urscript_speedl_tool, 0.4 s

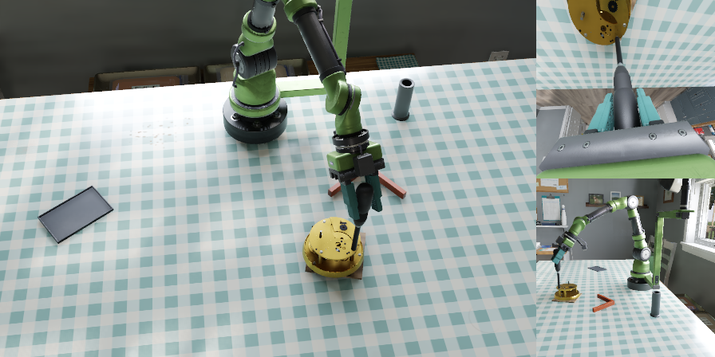R 183 995 770, 22 81 -54, 92 0 39, 39. Camera 1974, 0 76 65, 100 0 0

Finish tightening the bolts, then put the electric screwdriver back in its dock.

speedl(in_tool([0.002, -0.001, 0.005, 0.00, 0.00, 0.00]), a=5)
rq_move(176)
